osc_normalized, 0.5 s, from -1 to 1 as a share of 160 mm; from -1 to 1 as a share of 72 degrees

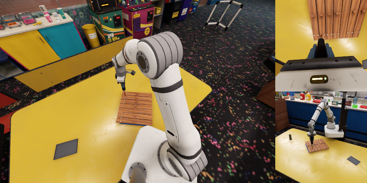R 384 465 208, 0 1 -100, -95 -31 0, 30. Base. Head 22 55. Camera -9 178 785, 53 22 -82, 38 -92 0

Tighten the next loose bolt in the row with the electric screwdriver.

[-0.125, -0.044, 0.001, 0.000, 0.000, 0.000, 1.00, 0.000, 0.000, 0.000, 0.000, 0.000]
